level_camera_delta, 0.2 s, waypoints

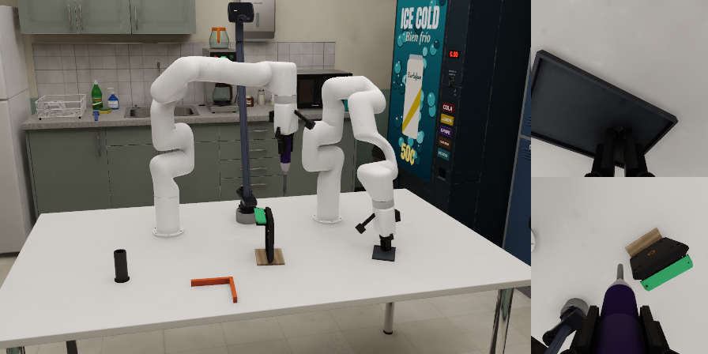R 71 401 1750, 2 100 0, -48 1 -88, 35. L 437 755 1728, 14 99 3, -24 0 97, 8. Camera 785, 0 28 96, 100 0 0

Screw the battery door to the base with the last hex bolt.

R500499500500500500465 L500501499500500500501
